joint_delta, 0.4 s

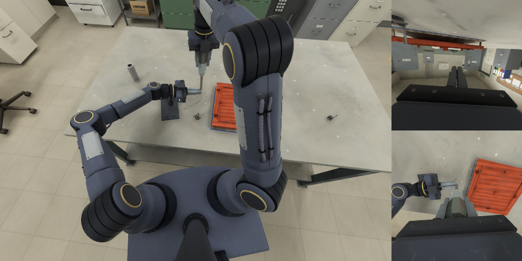R joints -38 45 -42 62 8 84 5, 559 -122 264, 0 1 -100, -2 -100 -1, 34. L joints 26 89 61 73 -3 41 81, 560 -110 93, -2 -99 -16, 100 -2 0, 2. Torso joints 456. Base. Camera 37 -10 689, 45 -7 -89, -16 -99 0

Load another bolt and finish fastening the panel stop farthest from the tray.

R498501500506499494501467 L525569550478506531449498 B500500500
